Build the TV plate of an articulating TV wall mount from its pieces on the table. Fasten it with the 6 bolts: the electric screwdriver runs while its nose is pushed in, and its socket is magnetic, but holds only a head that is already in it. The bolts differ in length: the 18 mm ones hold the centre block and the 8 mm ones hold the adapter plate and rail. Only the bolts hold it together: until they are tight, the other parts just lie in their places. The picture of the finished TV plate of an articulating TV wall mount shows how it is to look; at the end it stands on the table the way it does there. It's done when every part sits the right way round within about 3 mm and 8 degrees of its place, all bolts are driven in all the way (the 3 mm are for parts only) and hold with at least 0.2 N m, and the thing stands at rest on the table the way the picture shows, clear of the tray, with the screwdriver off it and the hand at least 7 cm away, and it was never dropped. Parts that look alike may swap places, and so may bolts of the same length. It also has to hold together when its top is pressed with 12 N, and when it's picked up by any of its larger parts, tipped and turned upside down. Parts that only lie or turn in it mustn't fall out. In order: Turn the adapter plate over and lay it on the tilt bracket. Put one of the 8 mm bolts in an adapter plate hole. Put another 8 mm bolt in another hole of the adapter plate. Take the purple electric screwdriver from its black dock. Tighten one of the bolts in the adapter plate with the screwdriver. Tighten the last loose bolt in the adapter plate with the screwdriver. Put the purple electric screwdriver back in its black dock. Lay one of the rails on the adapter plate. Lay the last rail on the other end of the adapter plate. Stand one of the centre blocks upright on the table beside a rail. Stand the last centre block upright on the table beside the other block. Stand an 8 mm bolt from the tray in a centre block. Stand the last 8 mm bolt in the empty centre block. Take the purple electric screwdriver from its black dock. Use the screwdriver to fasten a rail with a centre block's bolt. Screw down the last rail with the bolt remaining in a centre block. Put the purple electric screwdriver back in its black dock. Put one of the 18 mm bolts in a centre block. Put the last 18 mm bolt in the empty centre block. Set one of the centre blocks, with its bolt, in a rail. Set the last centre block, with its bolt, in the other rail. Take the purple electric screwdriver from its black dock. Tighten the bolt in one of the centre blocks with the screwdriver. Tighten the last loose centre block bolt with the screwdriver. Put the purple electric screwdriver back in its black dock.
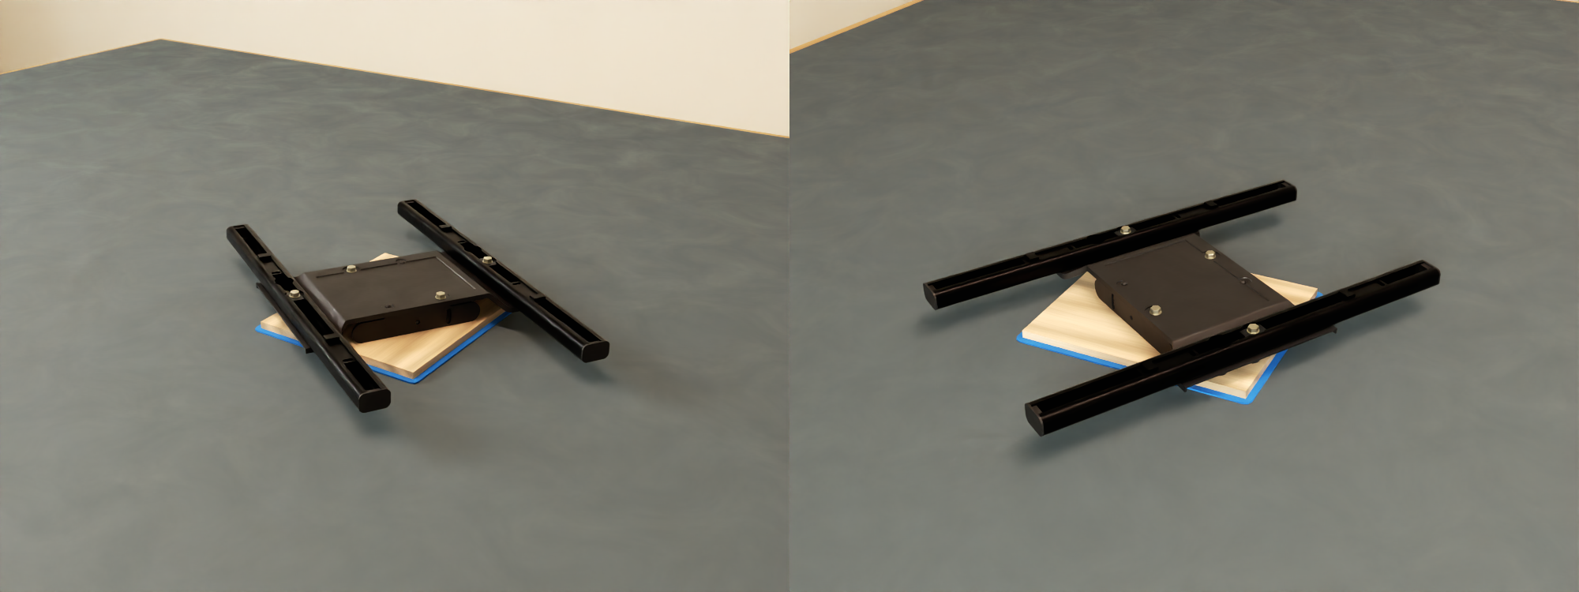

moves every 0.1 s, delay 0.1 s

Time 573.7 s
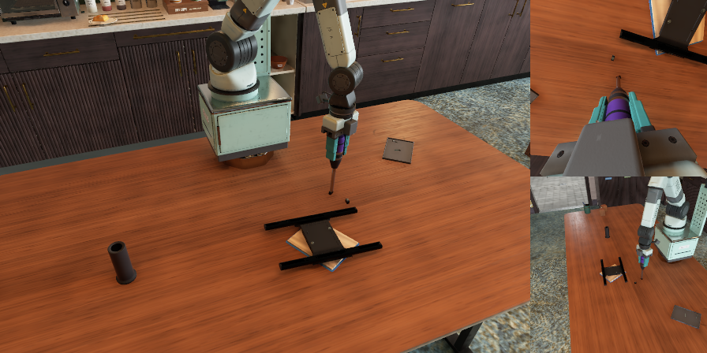C536 R550651477500600499424499436037e520519496

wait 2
R499501500
R498502500
hold
R498502500
R499502500
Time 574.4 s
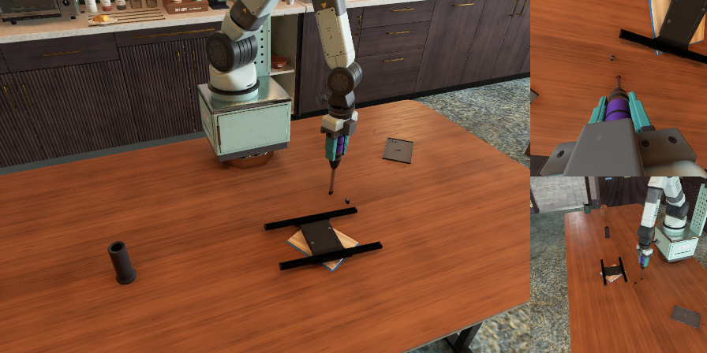C536 R550651477500600499424500436037e519519496

R499503501
hold
hold
hold
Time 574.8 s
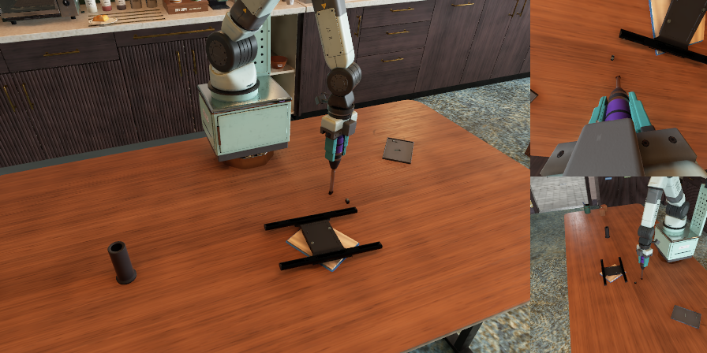C536 R549651477500600499424499436037e520519496

hold
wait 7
R499497500
R499490499
R497484491
